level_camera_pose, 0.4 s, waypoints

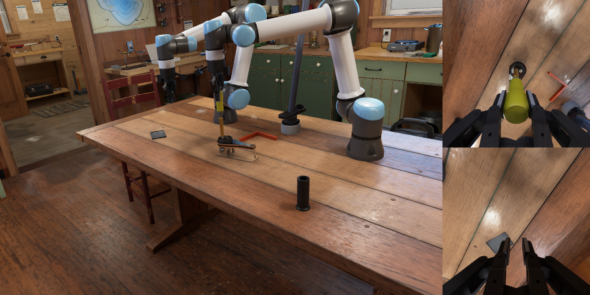R -280 410 1679, 0 100 0, -24 0 -97, 21. L -38 356 1449, 1 100 0, 26 0 96, 34. Camera 641, -3 38 92, 100 8 0
R430603670500600500476500403021 L490589612501600500526500596034

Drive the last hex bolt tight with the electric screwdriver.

L490592612500600500526500596020
